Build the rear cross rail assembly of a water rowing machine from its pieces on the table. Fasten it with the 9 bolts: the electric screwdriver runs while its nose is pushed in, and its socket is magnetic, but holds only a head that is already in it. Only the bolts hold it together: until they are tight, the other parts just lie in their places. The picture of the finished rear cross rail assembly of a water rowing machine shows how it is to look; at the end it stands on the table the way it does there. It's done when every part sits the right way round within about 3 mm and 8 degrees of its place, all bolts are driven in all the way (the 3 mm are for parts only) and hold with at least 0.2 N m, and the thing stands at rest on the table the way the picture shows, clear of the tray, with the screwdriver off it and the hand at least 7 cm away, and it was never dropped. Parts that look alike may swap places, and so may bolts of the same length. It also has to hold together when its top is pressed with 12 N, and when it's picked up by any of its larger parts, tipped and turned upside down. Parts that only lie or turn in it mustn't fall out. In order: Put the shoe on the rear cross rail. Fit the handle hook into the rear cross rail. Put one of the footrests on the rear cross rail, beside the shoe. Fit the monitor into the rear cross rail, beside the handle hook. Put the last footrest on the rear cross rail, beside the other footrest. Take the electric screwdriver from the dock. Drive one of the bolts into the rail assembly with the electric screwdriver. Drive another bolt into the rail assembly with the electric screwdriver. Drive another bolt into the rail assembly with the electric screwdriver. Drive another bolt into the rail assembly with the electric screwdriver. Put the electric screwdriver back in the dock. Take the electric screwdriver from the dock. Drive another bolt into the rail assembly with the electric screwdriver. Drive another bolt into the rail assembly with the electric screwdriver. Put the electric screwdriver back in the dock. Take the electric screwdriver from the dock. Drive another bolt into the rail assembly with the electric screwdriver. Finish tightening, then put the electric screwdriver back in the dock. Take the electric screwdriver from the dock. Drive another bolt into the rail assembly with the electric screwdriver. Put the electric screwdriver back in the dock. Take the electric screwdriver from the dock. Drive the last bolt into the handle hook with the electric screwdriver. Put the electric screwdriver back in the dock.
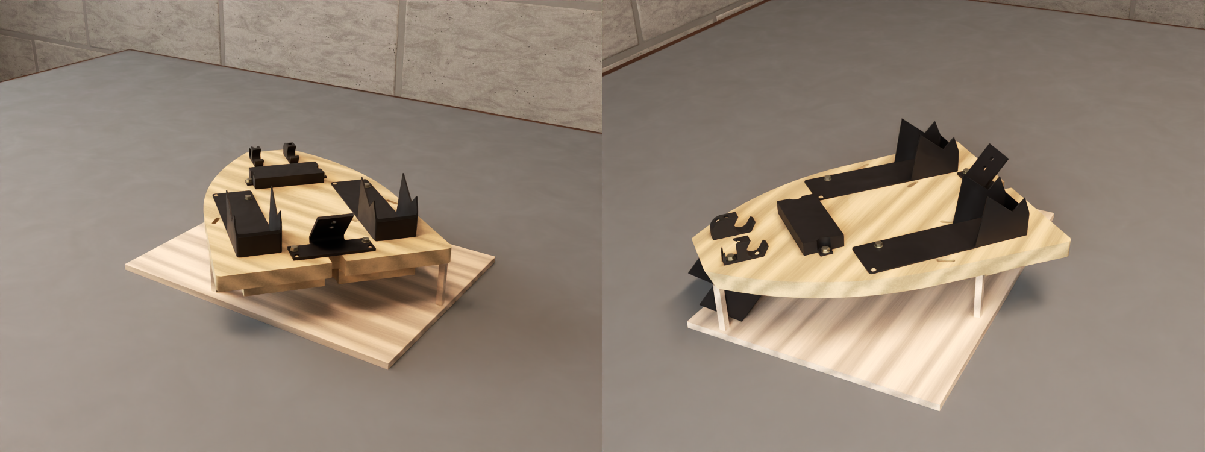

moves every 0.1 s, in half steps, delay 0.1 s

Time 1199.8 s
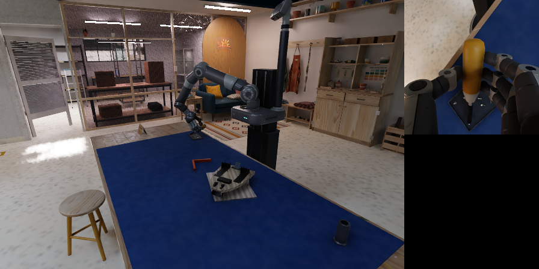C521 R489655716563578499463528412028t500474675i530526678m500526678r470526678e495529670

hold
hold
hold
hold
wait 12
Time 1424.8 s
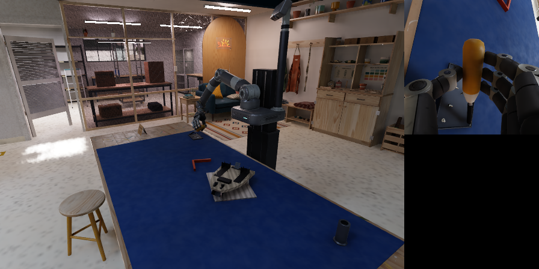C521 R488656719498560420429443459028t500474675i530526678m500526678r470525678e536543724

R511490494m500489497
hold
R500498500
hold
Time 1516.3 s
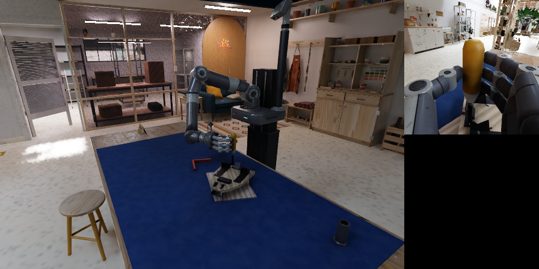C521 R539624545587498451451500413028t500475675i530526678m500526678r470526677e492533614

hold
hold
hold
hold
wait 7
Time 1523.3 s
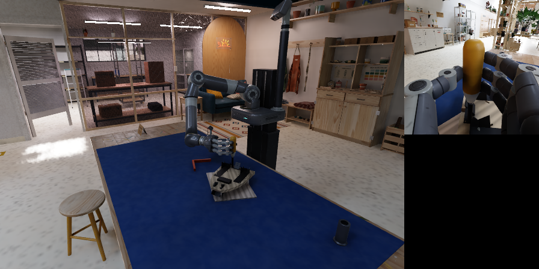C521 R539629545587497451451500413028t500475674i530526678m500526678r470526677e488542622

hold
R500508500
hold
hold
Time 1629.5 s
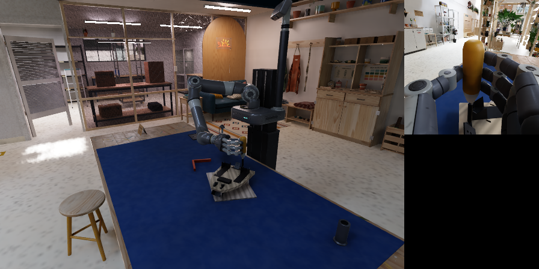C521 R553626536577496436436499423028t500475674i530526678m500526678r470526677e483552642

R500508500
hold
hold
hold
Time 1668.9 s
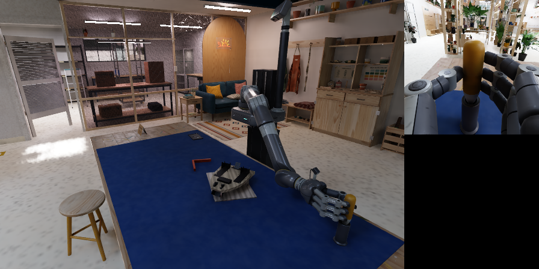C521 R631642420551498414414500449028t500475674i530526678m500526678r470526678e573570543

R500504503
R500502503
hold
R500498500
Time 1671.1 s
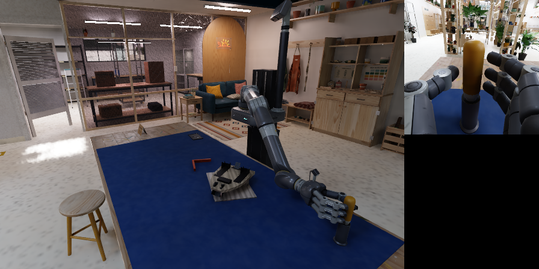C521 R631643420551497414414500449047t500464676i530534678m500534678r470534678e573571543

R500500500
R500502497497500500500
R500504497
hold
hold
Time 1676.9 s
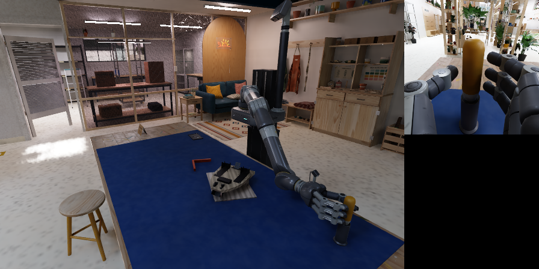C521 R631644420551497414414499449047t500464676i530534678m500534678r470534678e574572543

Rt500509498i500496499m500496499r500496499
Rt500513497i500493499m500494499r500494499
R500498500t500499500i500499500m500500501r500499500
Ri500502501m500502501r500501501
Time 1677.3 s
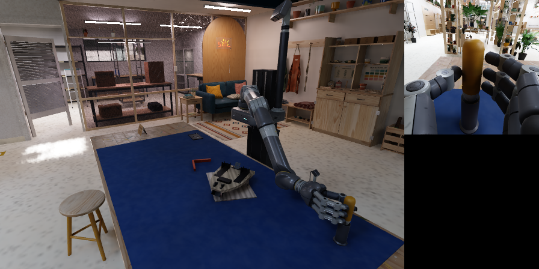C521 R631643419551498414414500449034t500472674i530529677m500529677r470530677e574572543

Rt500492502
Rt500496501i500502500m500501500
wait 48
R500500500
R500502500t500503500i500497500m500497500r500497500
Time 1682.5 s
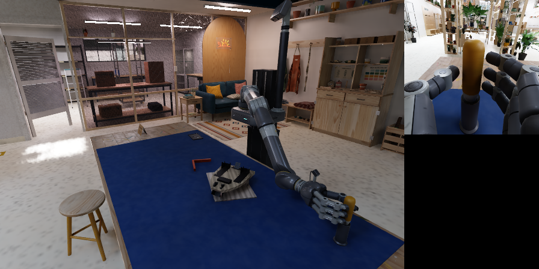C521 R631643419551498414414500449043t500466676i530532678m500532678r470532678e574572543

Rt500504499i500498499m500497499
Rt500512497i500494499m500493499r500493499
Rt500520494i500490498m500489497r500490497
Rt500516495m500491498
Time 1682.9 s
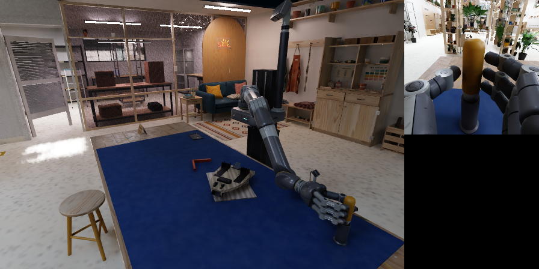C521 R631644419551498414414500449033t500472674i530528677m500528678r470527678e574572543

Rt500519494i500490498m500489497r500489497
Rt500521492i500489497m500488497r500488497
Rt500523491i500487496m500486496r500486496
hold
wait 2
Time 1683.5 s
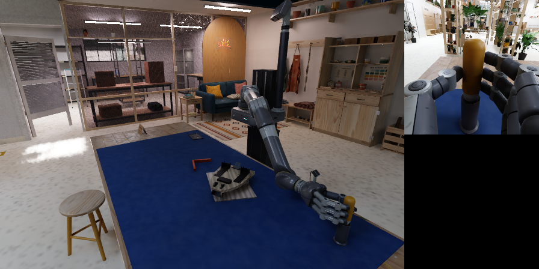C521 R631644419551497414414500449029t500474674i530526677m500526677r470526678e574573543

hold
hold
hold
hold
hold
hold
hold
hold
hold
hold
hold
hold
hold
hold
hold
hold
hold
Ri500487496
hold
hold
hold
hold
hold
hold
hold
hold
hold
hold
hold
hold
hold
hold
hold
hold
hold
hold
hold
hold
hold
hold
hold
hold
Ri500486496
hold
hold
hold
hold
hold
hold
hold
hold
Rr500487497
hold
hold
hold
hold
hold
hold
hold
hold
hold
Rr500487496
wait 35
Rt500522492
hold
hold
hold
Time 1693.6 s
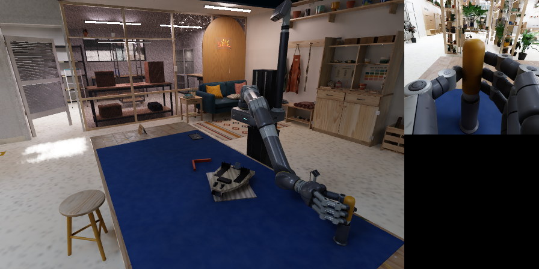C521 R631644419551498414414500449029t500474674i530526677m500526677r470526678e574572543

hold
hold
hold
Rt500523491
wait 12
R501498502
R501492502
R500484500
R498472501
R497462503499500498500
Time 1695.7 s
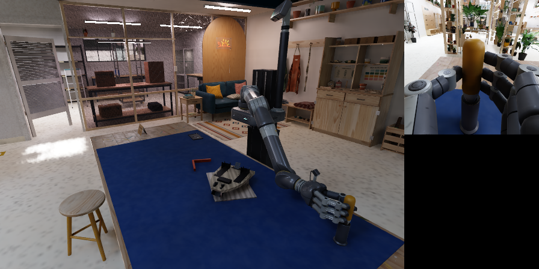C521 R631642419551498414414500449029t500474675i530526677m500526677r470526678e573569543

R498452501
R500442500497500500500
R500430500
R497422500
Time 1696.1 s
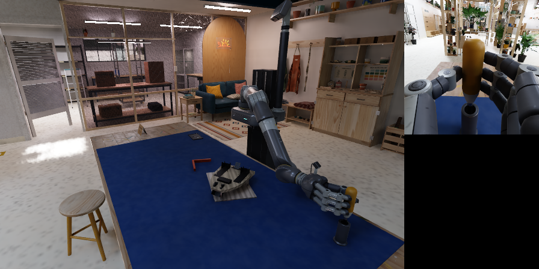C521 R631631420551496414414499449029t500474675i530526677m500526677r470526678e571559544

R491418502498498504500
R482418510496494508500
R468418518495490512500
R456424526493486516500
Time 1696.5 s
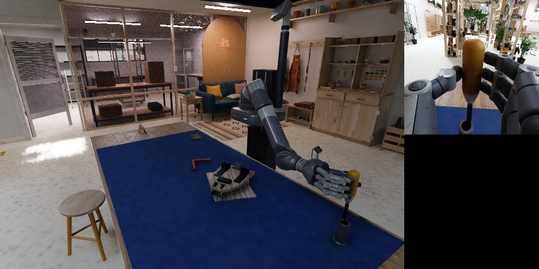C521 R629615420552497415415496448029t500474675i530526677m500526677r470526678e569547546

R444434533491484520500
R435446541491480523500
R430458550491478523500
R430470560492476525500
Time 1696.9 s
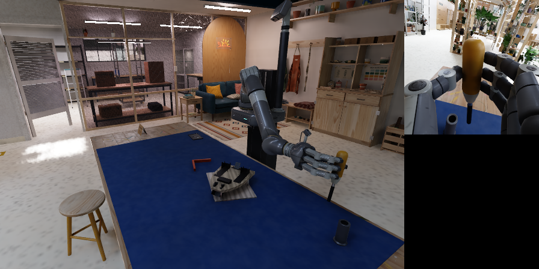C521 R618601428562500421423480439029t500474675i530526677m500526677r470526678e561531553

R433480566493476524500
R434488570495476522500
R435500572497476521500
R439506574500476518500
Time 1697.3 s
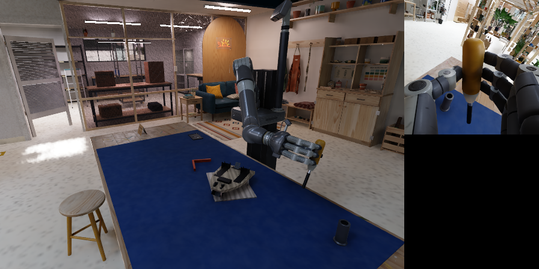C521 R601596445574510434441463428029t500474675i530526677m500526677r470526678e550518562

R442510577501476517500
R443510578501476517500
R445512581501478514500
R447514583501478514500
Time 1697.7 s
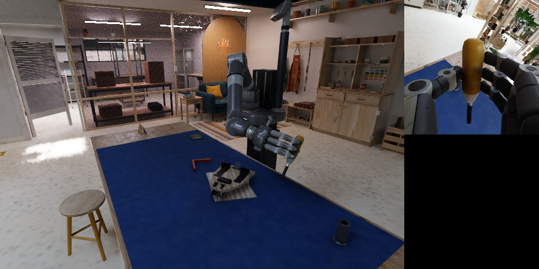C521 R590598460581520445457457421029t500474675i530526677m500526677r470526678e545514568

R447514583503478513500e481486524
R447514583505478512500
R451518582506478511500
R451518582505480509500
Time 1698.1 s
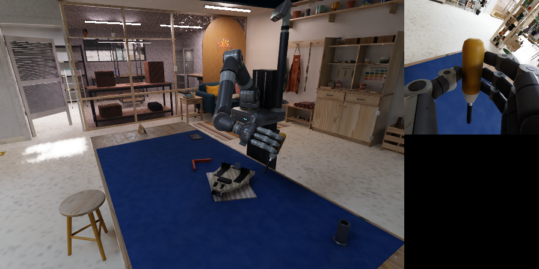C521 R579601478586529458474455415029t500474675i530526677m500526677r470526678e541510574

R454518582505480509500
R455518584505480509500
R455520587506480508500e483494517
R453520588506482508500
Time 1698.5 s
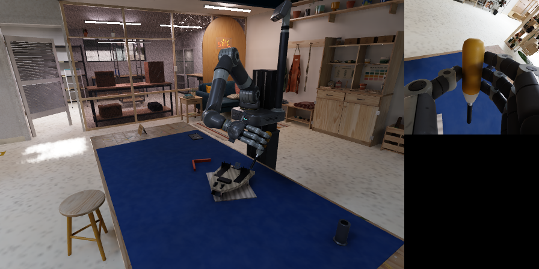C521 R567606499588538473491457410029t500474675i530526677m500526677r470526678e535507581

R453516588508482506500
R453512588508482506500
R458512587508482506500
R462512586509480505500m500487497e487498516
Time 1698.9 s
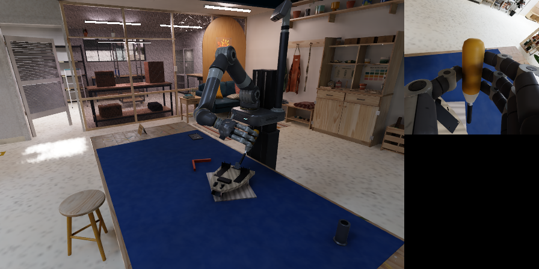C521 R558609517589543484502461408029t500474675i530526677m500526677r470526678e531505585

R462512586508480504500
R460512587508482504500
R459510588509484505500
R462510589509482505500
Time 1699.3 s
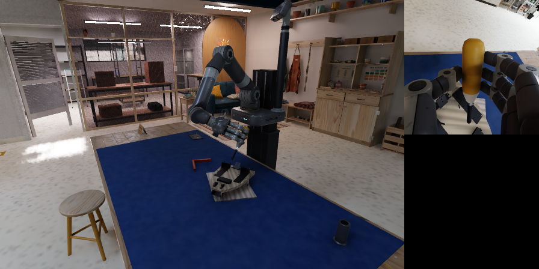C521 R550612536588547498516466407029t500474675i530526677m500526678r470526678e528504590

R462510586510482502500e487500513
R460510587510482502500
R463510587510482502500m500487496
R467508589510484502500
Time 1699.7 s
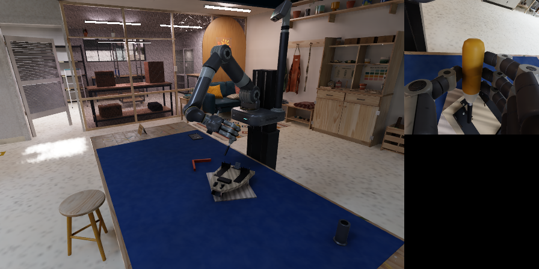C521 R541614556586549511528473408029t500474675i530526677m500526678r470526678e525503594

R465506589510484502500
R463504590510482502500e490502510
R464506592511482501500
R466504591511484501500
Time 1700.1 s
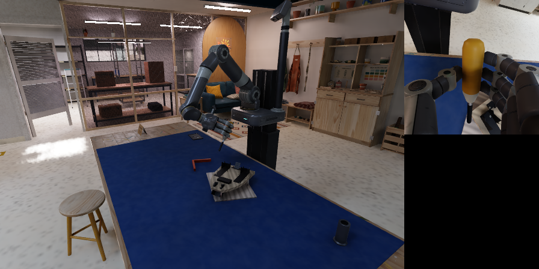C521 R532615578583550526540480411029t500474675i530526677m500526678r470526678e522502599

R466502593510484500500
R467500595510484500500
R468500594511484501500e492500509
R467500592511482501500
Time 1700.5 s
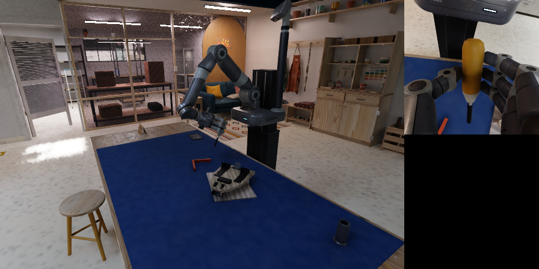C521 R526615597580548537548485414029t500474675i530526677m500526678r470526678e520502603

R466500591512482498500
R466500591512484498500
R469500591513484500500
R473500593513482500500
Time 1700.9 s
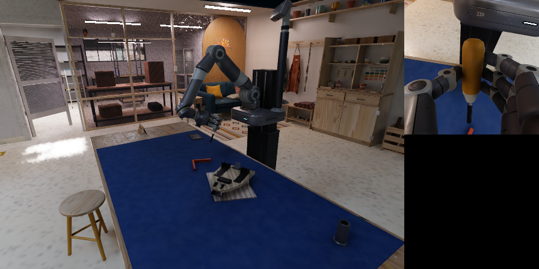C521 R519615617575544549558492419029t500474675i530526677m500526678r470526678e518502606

R473500593512482498500
R473500593512482498500
R471498591512482498500e493510501
R471496591512482498500
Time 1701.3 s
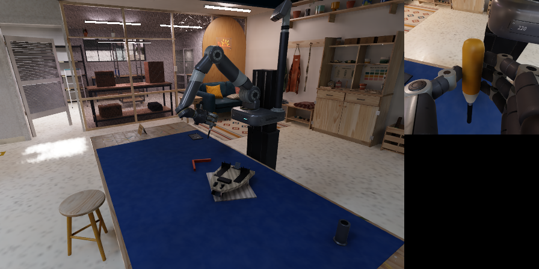C521 R512615640568538563569498427029t500474675i530526677m500526678r470526678e515504608

R474498594513482497500
R474498597512482495500
R472498595512482495500
R474498594513482497500
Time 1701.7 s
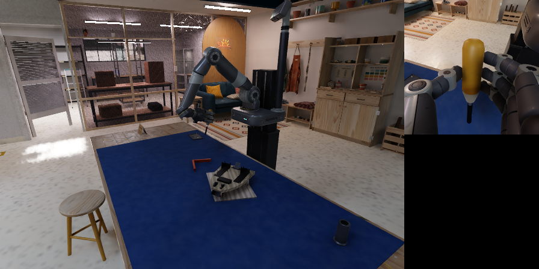C521 R506614661560531574577502436029t500474675i530526677m500526678r470526678e512506610

R474496594513480497500
R473498593512480495500
R474500594512480495500
R475500596512478495500
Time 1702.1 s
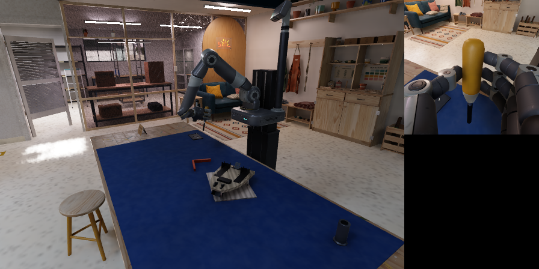C521 R500614682550522583585505447029t500474675i530526677m500526678r470526678e508510612

R474502594512478495500
R474508591512478495500
R474514591512478495500
R477518592513478494500
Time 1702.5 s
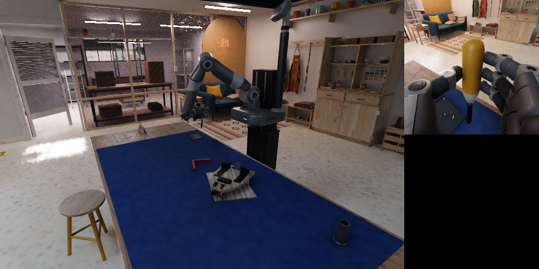C521 R495614701539514591591505460029t500474675i530526677m500526678r470526678e503515614

R480526592512476493500
R481534591511476494500e460562520
R484542584511476494500
R481552575509476492500
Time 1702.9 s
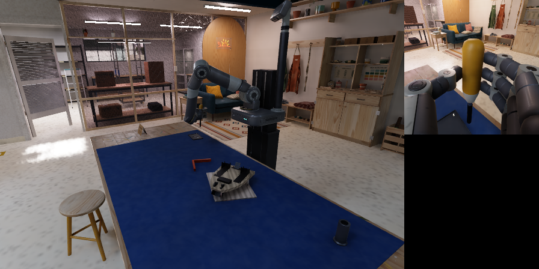C521 R490620721525504597597504475029t500474675i530526677m500526678r470526678e495527617

R485562564508478494500
R491566552506482495500
R495560541505486496500e477576519
R498548525
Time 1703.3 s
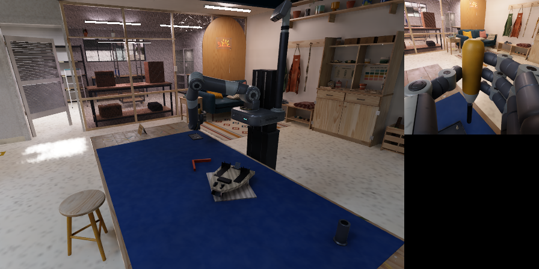C521 R486635736509497600600500491029t500474675i530526677m500526678r470526678e486551622

R500526513499496498500
hold
R500498500500498500500
hold
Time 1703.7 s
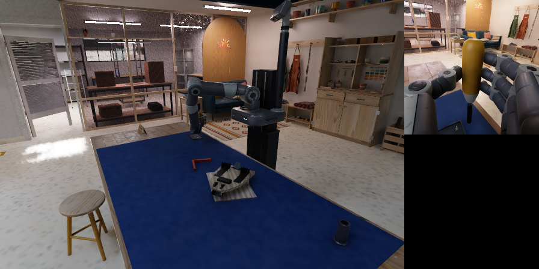C521 R486639739506496600600499494029t500474675i530526677m500526678r470526678e485554623

hold
hold
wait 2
R500500500
R500506500
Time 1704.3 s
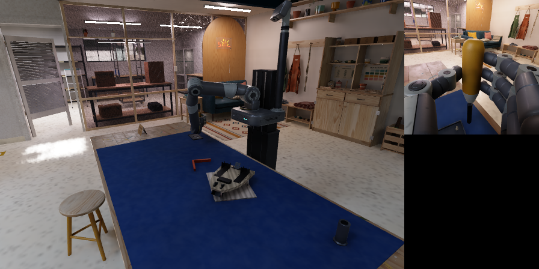C521 R486640739506496600600499494029t500474675i530526677m500526678r470526678e485554623

R500512500
R500510500
R500504500
hold
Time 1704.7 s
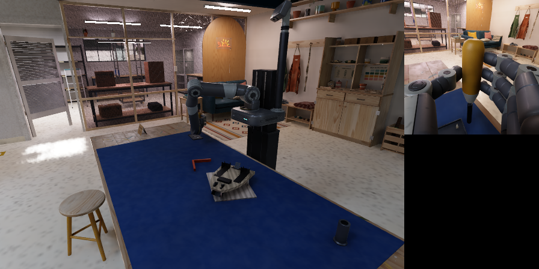C521 R486642739506496600600499494029t500474675i530526677m500526678r470526678e484556623

hold
hold
hold
hold
hold
hold
hold
Ri500488497
hold
hold
Ri500487496m500486495
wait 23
Rt500522492
hold
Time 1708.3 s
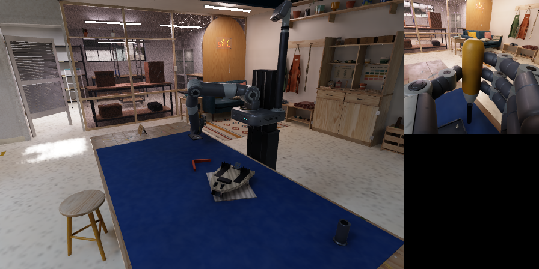C521 R486642739506496600600499494029t500474675i530526677m500525678r470526678e484556623

hold
Ri500488496
Rt500523491
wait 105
R492500499i500489497
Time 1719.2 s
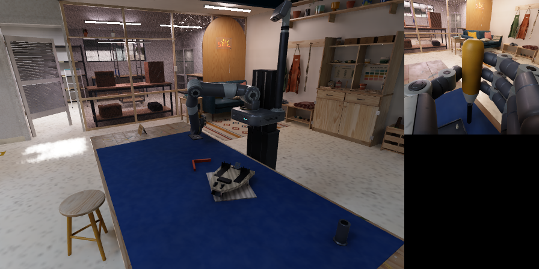C521 R486642739506496600600499494029t500474675i530525677m500525678r470526678e484556623

R478500495
R465498492498500501500
R458496493
R462490495498500501500
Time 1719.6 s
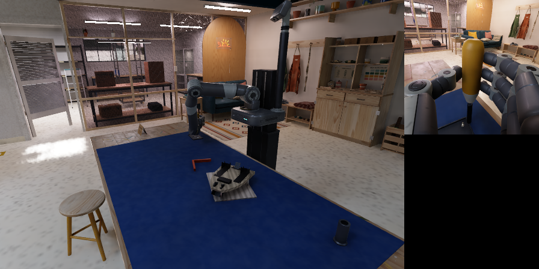C521 R480642738506497600600500494029t500474675i530525677m500525678r470526678e485556623

R471484496
R482484497
hold
hold
